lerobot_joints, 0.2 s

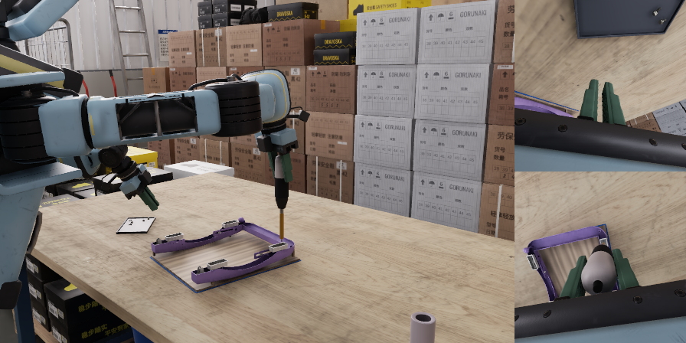R joints 117 36 -93 76 84 -83 49, 638 -256 235, 21 -3 -98, -16 -99 0, 35. L joints 62 44 -52 111 39 -74 -1, 544 207 86, 50 -15 -85, 73 61 32, 8. Torso joints 440. Base. Camera -234 -1089 514, 67 71 -22, 72 -69 -2
{"right_j1.pos": 117.2, "right_j2.pos": 35.9, "right_j3.pos": -93.0, "right_j4.pos": 75.9, "right_j5.pos": 84.5, "right_j6.pos": -82.6, "right_j7.pos": 49.3, "right_grip.pos": 32, "left_j1.pos": 62.4, "left_j2.pos": 43.7, "left_j3.pos": -52.3, "left_j4.pos": 110.6, "left_j5.pos": 38.9, "left_j6.pos": -73.8, "left_j7.pos": -1.0, "left_grip.pos": 7, "t1.pos": 439.5, "forward.pos": 0.0, "left.pos": 0.0, "turn_left.pos": 0.0}

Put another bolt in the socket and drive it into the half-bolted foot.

{"right_j1.pos": 117.3, "right_j2.pos": 35.9, "right_j3.pos": -93.0, "right_j4.pos": 75.9, "right_j5.pos": 84.5, "right_j6.pos": -82.7, "right_j7.pos": 49.3, "right_grip.pos": 0, "left_j1.pos": 61.6, "left_j2.pos": 41.8, "left_j3.pos": -49.0, "left_j4.pos": 108.0, "left_j5.pos": 39.9, "left_j6.pos": -78.4, "left_j7.pos": 9.4, "left_grip.pos": 8, "t1.pos": 439.6, "forward.pos": -0.1, "left.pos": 0.0, "turn_left.pos": 0.0}
